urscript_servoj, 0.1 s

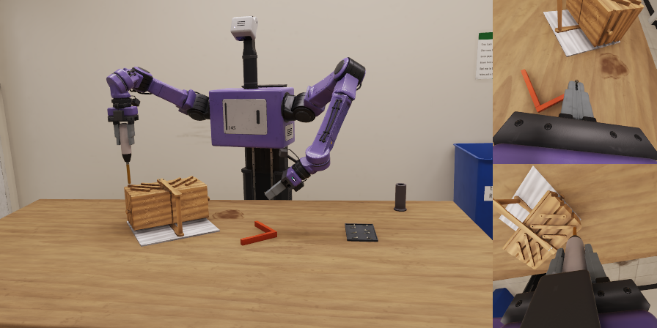R joints 129 41 54 80 -27 -106 48, 567 -276 1072, 0 0 -100, 26 -97 0, 35. L joints 139 45 -1 112 42 -43 59, 464 232 886, 20 -76 -62, -96 -26 0, 2. Torso joints 729. Base. Camera 1859 765 1324, -89 -39 -21, -40 92 -4
servoj([2.2552, 0.7120, 0.9381, 1.4006, -0.4700, -1.8506, 0.8387]) # right
rq_move(159) # right
servoj([2.4312, 0.7867, -0.0237, 1.9497, 0.7342, -0.7487, 1.0252]) # left
rq_move(250) # left
set_torso([0.729])
set_base([0.000, 0.000, 0.0000])

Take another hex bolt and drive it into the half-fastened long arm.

servoj([2.2492, 0.7142, 0.9383, 1.4010, -0.4761, -1.8425, 0.8340]) # right
rq_move(251) # right
servoj([2.2529, 0.8875, 0.2396, 1.9545, 0.8336, -0.7128, 0.9232]) # left
rq_move(255) # left
set_base([0.000, 0.000, -0.0002])
